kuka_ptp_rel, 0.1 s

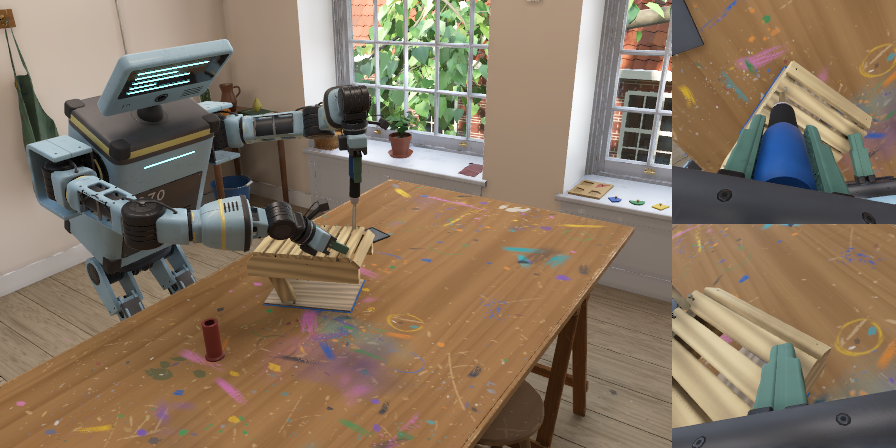R joints 107 5 -90 59 -75 34 -27, 652 133 188, 29 75 -60, 93 -36 0, 0. L joints 118 36 -67 72 85 -114 -99, 589 285 332, -1 0 -100, 71 -70 0, 36. Torso joints 419. Base. Camera 1536 -931 868, -59 70 -40, 78 63 -6

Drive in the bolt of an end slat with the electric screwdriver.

R: GRIP(0.2)
L: GRIP(26.2)
